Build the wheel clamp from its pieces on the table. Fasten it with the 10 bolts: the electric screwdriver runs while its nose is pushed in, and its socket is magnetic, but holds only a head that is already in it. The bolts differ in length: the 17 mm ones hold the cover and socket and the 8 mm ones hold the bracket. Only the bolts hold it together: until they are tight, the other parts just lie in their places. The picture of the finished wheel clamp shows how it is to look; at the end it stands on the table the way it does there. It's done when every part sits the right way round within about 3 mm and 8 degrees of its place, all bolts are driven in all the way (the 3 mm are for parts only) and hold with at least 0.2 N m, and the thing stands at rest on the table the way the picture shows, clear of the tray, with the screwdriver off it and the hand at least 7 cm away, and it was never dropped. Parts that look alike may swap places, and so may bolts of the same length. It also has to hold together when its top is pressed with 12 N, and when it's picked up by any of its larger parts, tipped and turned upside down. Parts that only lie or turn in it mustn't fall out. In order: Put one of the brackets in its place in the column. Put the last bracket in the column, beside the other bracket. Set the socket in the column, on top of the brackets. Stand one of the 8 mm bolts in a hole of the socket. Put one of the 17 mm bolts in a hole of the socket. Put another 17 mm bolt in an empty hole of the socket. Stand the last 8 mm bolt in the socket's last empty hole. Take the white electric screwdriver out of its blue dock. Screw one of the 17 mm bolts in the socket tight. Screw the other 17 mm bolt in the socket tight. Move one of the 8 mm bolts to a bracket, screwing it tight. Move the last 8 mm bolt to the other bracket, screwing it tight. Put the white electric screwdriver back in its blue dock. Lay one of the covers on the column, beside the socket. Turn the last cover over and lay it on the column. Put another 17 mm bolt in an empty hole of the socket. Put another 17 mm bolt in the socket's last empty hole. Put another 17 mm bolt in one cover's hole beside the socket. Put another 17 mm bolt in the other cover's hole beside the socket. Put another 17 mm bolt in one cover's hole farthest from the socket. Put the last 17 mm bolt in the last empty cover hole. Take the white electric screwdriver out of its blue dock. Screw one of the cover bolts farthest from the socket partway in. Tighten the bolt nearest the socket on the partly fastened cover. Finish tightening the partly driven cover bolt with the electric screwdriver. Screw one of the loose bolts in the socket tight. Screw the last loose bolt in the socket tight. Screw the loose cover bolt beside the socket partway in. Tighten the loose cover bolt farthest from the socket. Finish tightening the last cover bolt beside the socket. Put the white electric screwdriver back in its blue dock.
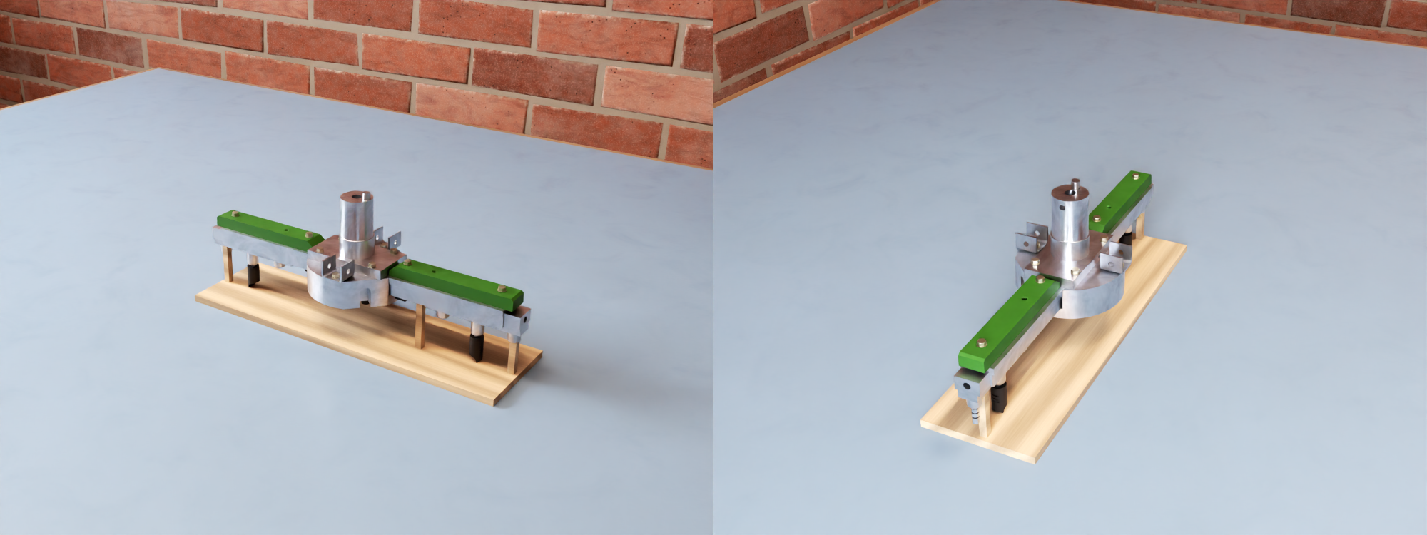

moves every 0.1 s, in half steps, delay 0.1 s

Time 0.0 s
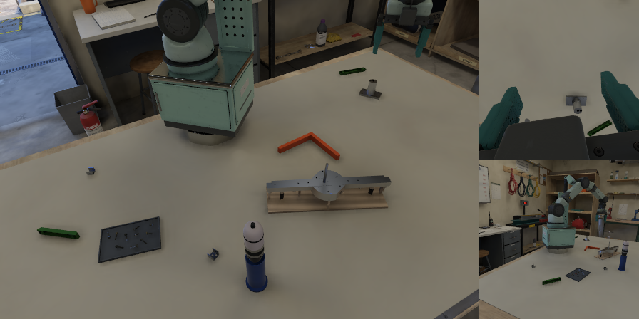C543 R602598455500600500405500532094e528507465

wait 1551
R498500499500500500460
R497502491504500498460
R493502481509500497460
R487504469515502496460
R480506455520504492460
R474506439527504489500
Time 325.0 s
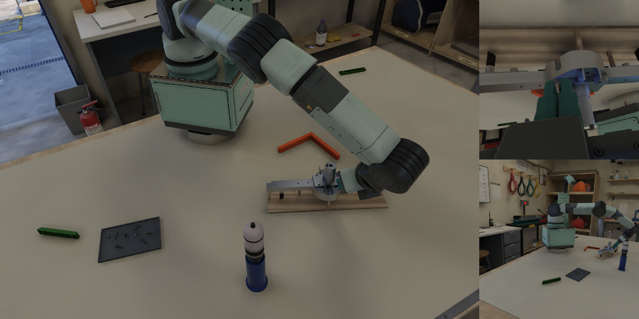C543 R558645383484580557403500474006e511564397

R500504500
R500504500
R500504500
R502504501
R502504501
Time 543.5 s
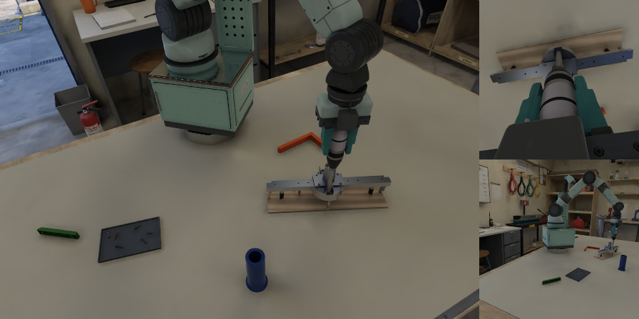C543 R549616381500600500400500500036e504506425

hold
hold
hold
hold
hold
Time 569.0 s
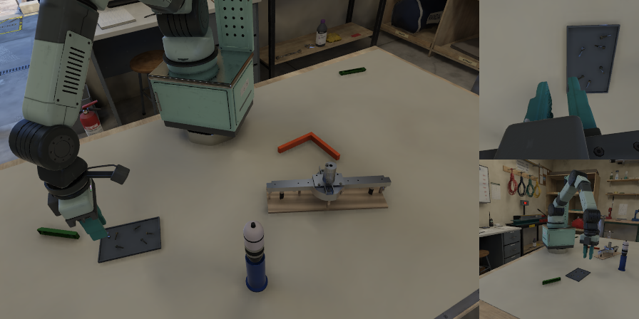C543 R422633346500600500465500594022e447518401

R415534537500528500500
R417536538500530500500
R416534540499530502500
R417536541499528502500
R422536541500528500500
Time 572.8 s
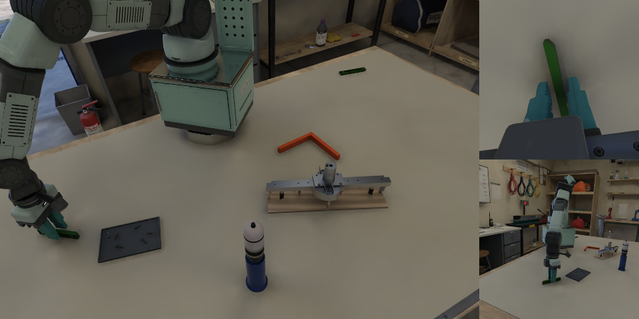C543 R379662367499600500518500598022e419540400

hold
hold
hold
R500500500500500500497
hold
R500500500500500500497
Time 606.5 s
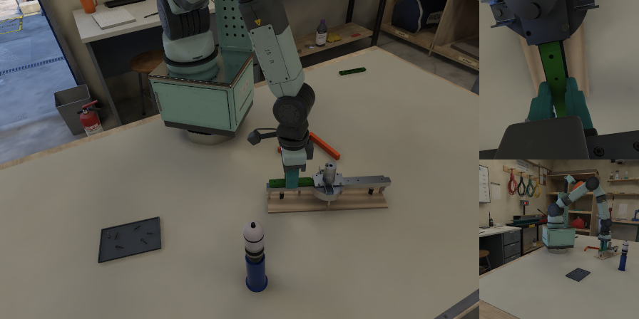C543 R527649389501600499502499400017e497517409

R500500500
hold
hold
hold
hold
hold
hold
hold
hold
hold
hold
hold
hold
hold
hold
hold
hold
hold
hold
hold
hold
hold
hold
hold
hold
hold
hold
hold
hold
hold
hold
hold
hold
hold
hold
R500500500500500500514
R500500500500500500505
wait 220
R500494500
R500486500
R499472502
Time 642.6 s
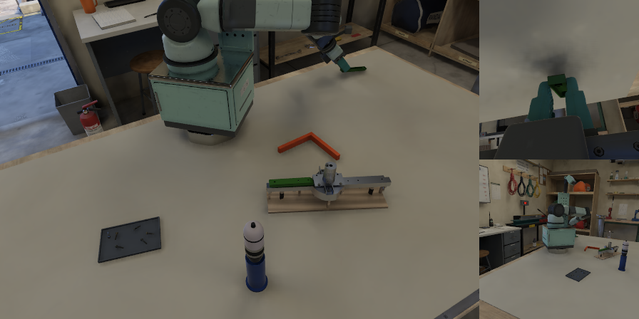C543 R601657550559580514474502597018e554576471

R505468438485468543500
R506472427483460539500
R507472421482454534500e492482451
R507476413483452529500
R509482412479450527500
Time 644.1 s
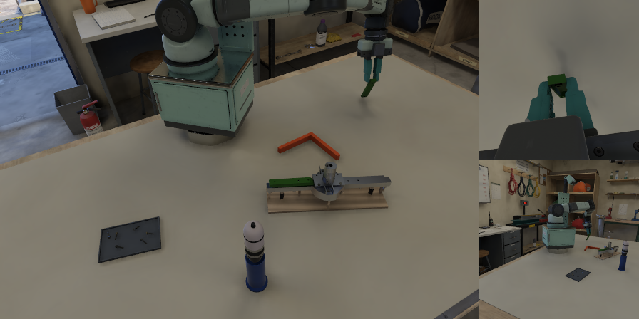C543 R606641494504595469400502494018e551558457

R487492455468448493500
R483494460468450490500
R476498464466452487500
R470502473463458480500e495476504
R469508482461464476500
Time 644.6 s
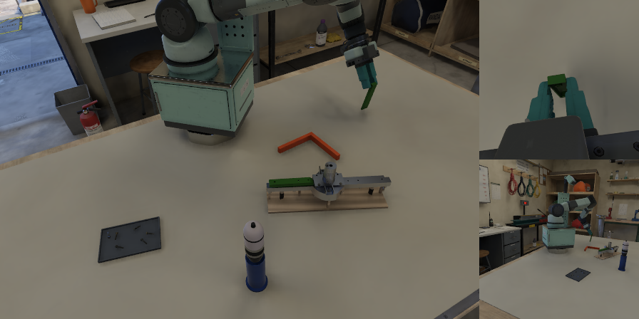C543 R601640482532580449415501448018e549549454

R467514495462472474500
R466514511466484475500
R464516524480492484500
R463520533500496500500
R464522536519500518500
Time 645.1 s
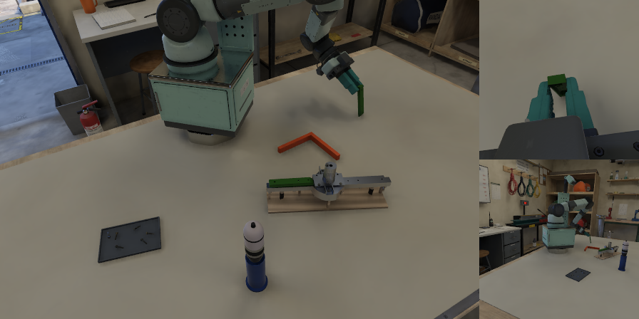C543 R592644485557556439427501432018e551551465

R465524534530502530500
R467524535539502536500e489498442
R469524535540500537500
R472526534540500537500
R474528531541500535500
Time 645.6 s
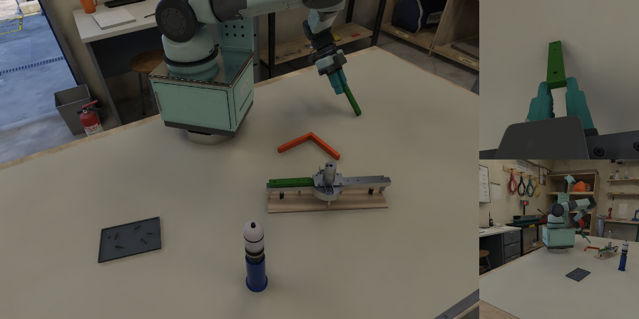C543 R583650494536585461426500432018e549551455

R474530528541500535500
R478530522538500533500e485542439
R482532519535500531500
R488532514528500523500
R493530510519500515500
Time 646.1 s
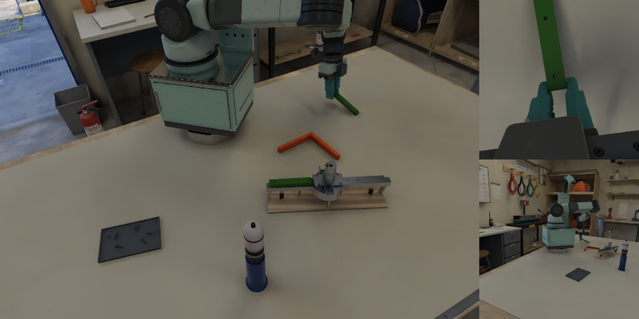C543 R577659500507599492426500432018e546560440

R496528507511500509500
R498524503507500504500
R497518501
R498510499
hold
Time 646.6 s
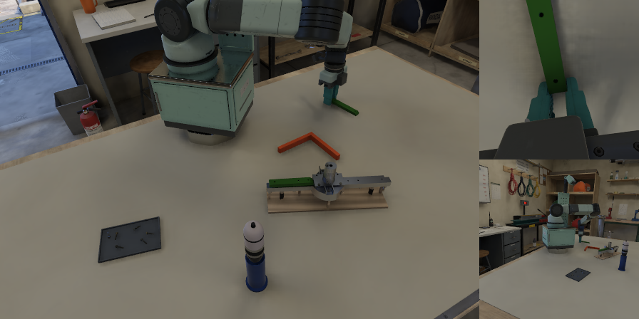C543 R576665501501600500426501432018e545567436

hold
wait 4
R500500500499500502511
hold
hold
hold
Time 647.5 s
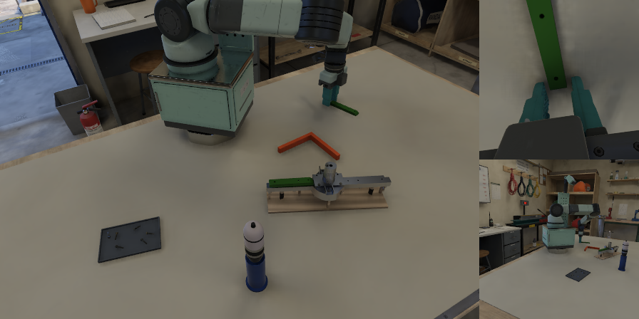C543 R576665501500600500426500432029e545567437

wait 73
R500498500
R500494500
R500486500
R503474499
R505464496
R509460489
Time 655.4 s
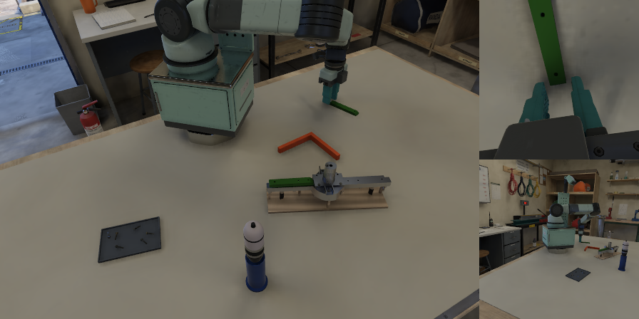C543 R576662501500600500426500432029e545565436

R518464481e490484483
R526474472
R528488468
R528504466
R524518471
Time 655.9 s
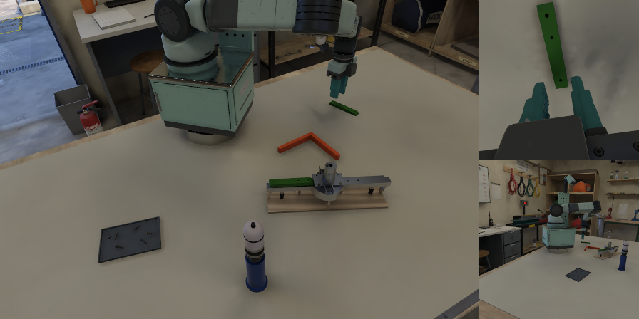C543 R581654496500600500426500432029e543561433

R516524480
R512522486
R506516494
R503510499
hold
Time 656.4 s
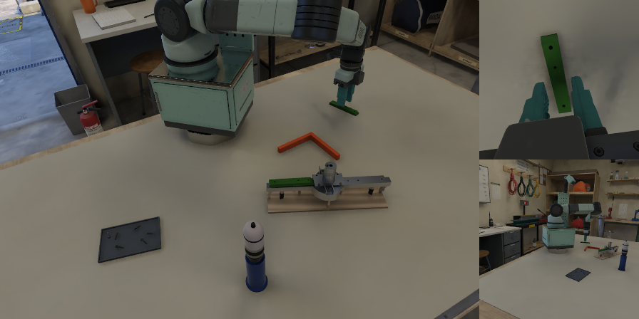C543 R585659491500600500426500432029e543564432

hold
R499500502
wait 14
R500502500
R501506498
R502510497
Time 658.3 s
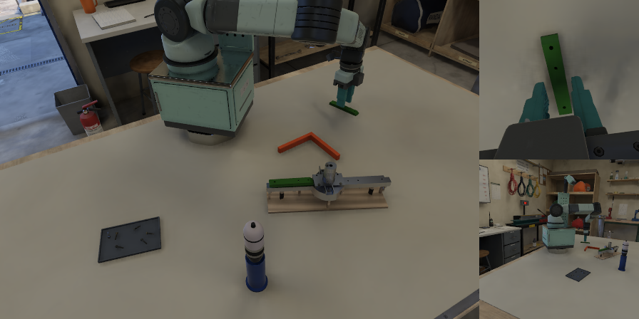C543 R585660491500600500426500432029e543565432

R502514497
R501518498499500497500
R503518499
R502514501
R500508500
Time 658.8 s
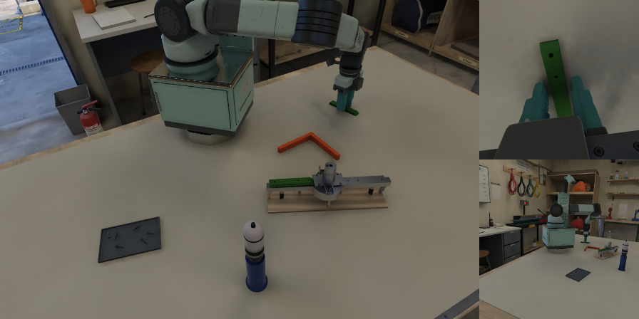C543 R586664490501600499426500432029e543567432

hold
R500502500
R500500500500500500495
R500500500
hold
R500500500500500500495
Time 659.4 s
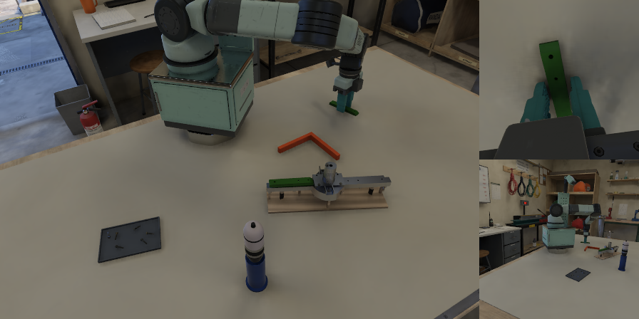C543 R586665490501600499426501432024e543568432

R500500500500500500495
R500500500500500500495
R500500500500500500495
hold
hold
R500500500500500500495
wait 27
R500496500
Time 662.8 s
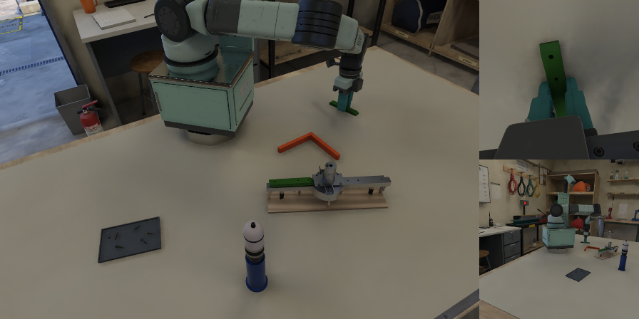C543 R586665490501600499426501432018e543568432

R500490500
R501482491500506500500
R501476481500512500500
R501474467502522501500
R502472451501532503500e476486464
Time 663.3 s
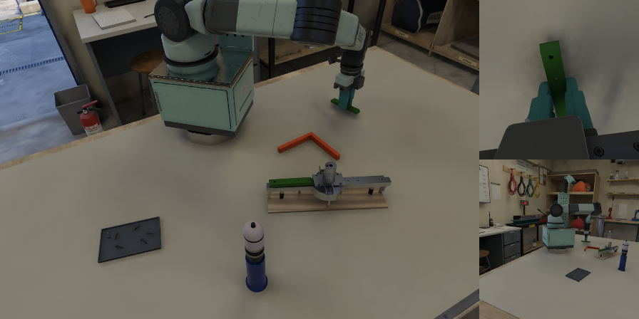C543 R586661487501600499422501437018e542565431

R504474437499542502500
R505478424500552500500
R504482416500556500500
R501482409500560500500
R498484410500560500500
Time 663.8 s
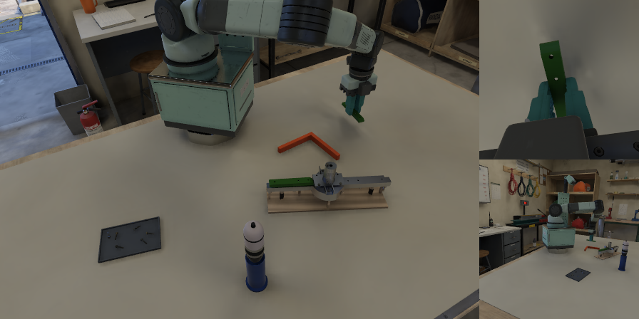C543 R587654468500600500402500478018e534560419

R495486407500560500500e457488457
R495486407500558500500
R493482406500558500500
R489480408499560502500
R485480408497560501500
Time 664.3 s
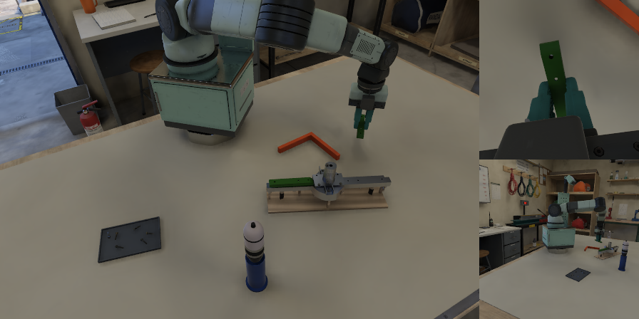C543 R586650442500600500406501534018e523556408

R484482410498560499500
R481484410500560500500e453490469
R481484410500558500500
R481486413500558500500
R481486410500558500500
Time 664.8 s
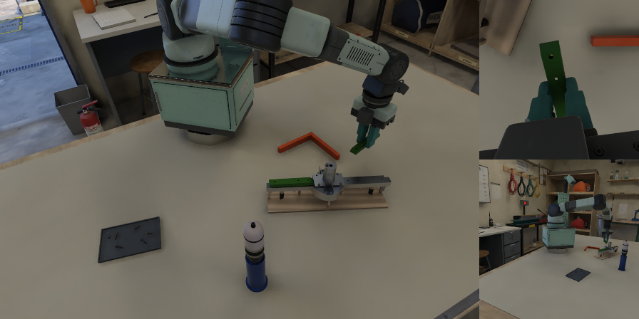C543 R581645417500600499440501580018e511551400

R480486412500558500500
R478488415499554502500
R479492423499550502500
R484500438500540500500
R487508455500528500500
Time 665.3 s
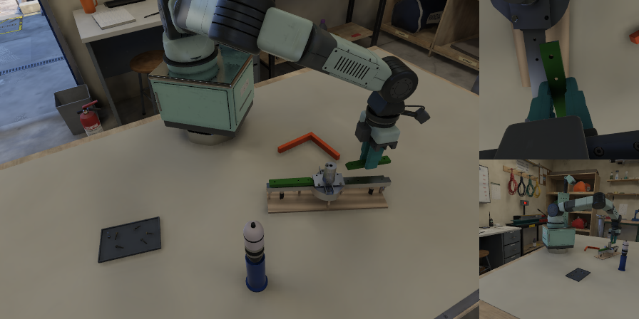C543 R576642395499600499487501599018e502549395

R492514473499518502500
R496518485499510502500
R499516494
R501512498
hold
